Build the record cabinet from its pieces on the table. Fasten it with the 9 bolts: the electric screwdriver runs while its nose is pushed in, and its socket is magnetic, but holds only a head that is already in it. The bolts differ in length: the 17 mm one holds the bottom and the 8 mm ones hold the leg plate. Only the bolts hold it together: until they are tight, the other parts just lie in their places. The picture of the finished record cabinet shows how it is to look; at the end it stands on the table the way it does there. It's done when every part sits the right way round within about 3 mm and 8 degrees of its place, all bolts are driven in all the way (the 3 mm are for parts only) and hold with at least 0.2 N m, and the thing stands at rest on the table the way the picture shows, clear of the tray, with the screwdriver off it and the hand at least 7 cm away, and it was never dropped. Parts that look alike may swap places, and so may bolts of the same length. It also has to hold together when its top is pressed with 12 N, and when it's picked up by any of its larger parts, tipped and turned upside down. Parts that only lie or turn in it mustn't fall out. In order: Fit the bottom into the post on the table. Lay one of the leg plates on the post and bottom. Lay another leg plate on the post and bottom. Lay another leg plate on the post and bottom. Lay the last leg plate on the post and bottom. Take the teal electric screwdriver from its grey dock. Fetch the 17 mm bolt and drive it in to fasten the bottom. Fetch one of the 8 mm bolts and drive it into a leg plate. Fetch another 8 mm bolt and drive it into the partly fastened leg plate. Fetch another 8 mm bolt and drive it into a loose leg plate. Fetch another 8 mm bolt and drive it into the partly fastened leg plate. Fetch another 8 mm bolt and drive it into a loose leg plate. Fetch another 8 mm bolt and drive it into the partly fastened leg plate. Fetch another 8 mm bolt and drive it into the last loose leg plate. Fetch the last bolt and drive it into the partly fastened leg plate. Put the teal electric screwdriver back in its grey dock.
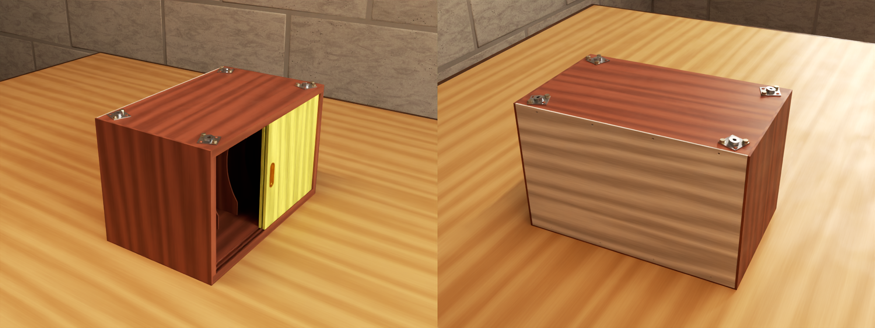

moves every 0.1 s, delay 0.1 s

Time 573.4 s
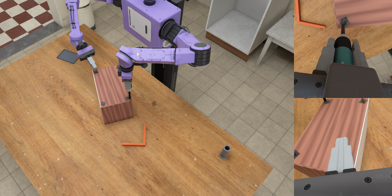C554 R424782507554540426419500441000e386732626 L475767463500600499501501600031e559707459

hold
hold
hold
hold
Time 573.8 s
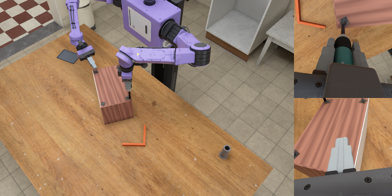C554 R424782507554540426419500441000e386732626 L475767463500600499501501600031e559707459

hold
hold
hold
hold
hold
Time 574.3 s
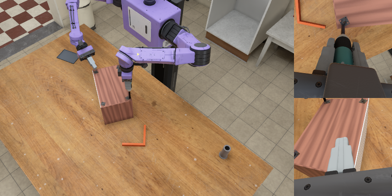C554 R424782507554540426419500441000e386732626 L475767463500600499501501600031e559707459

hold
hold
hold
hold
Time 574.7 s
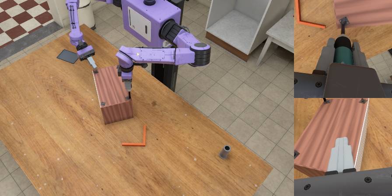C554 R424782507554540426419500441000e386732626 L475767463500600499501501600031e559707459

hold
hold
hold
hold
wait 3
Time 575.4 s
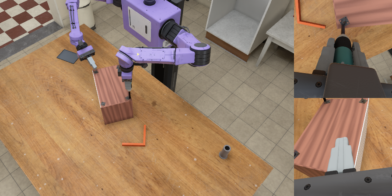C554 R424782507554540426419500441000e386732626 L475767463500600499501501600031e559707459

hold
hold
hold
hold
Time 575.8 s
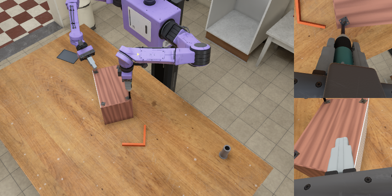C554 R424782507554540426419500441000e386732626 L475767463500600499501501600031e559707459

hold
hold
hold
hold
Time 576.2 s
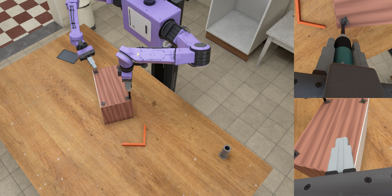C554 R424782507554540426419500441000e386732626 L475767463500600499501501600031e559707459

hold
hold
hold
hold
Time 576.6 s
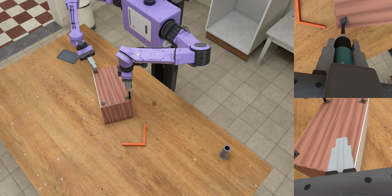C554 R424782507554540426419500441000e386732626 L475767463500600499501501600031e559707459

hold
hold
hold
hold
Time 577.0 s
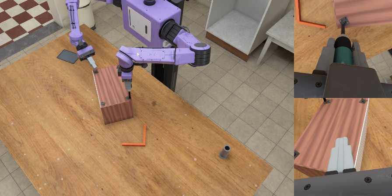C554 R424782507554540426419500441000e386732626 L475767463500600499501501600031e559707459

hold
hold
hold
hold
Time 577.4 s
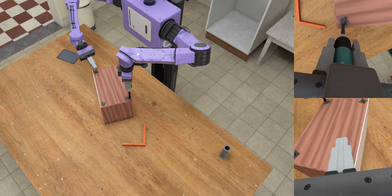C554 R424782507554540426419500441000e386732626 L475767463500600499501501600031e559707459

hold
hold
hold
hold
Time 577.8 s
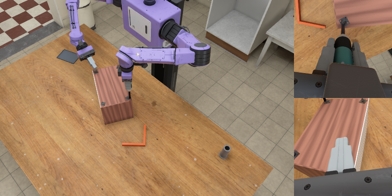C554 R424782507554540426419500441000e386732626 L475767463500600499501501600031e559707459

hold
hold
hold
hold
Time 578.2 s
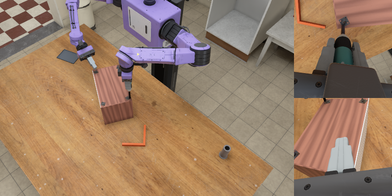C554 R424782507554540426419500441000e386732626 L475767463500600499501501600031e559707459

hold
hold
hold
hold
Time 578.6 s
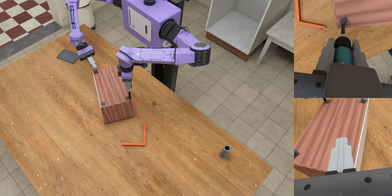C554 R424782507554540426419500441000e386732626 L475767463500600499501501600031e559707459

hold
hold
hold
hold
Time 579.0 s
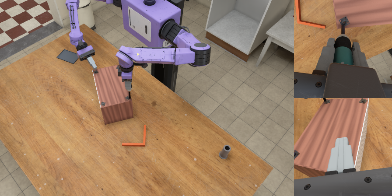C554 R424782507554540426419500441000e386732626 L475767463500600499501501600031e559707459

hold
hold
hold
hold
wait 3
